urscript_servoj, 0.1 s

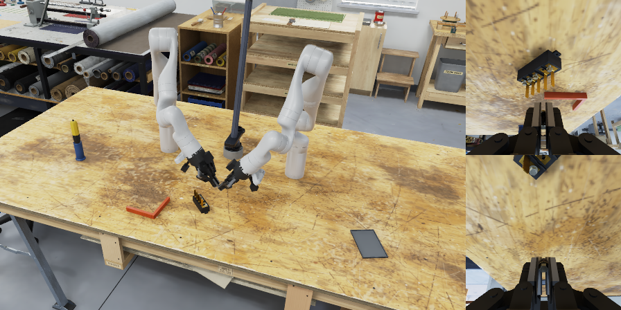R joints 29 34 2 103 -56 40 -75, 453 62 154, -1 58 -82, -100 0 1, 10. L joints -10 34 -20 115 -49 39 -56, 452 104 141, 0 -64 -77, 100 0 0, 4. Camera 1671 512 1078, -81 -25 -53, -31 95 3
servoj([0.5108, 0.5918, 0.0264, 1.7990, -0.9734, 0.6928, -1.3077]) # right
rq_move(224) # right
servoj([-0.1831, 0.5923, -0.3566, 2.0051, -0.8541, 0.6773, -0.9706]) # left
rq_move(243) # left

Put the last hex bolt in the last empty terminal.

servoj([0.5090, 0.5954, 0.0237, 1.8007, -0.9770, 0.6888, -1.3024]) # right
rq_move(254) # right
rq_move(254) # left
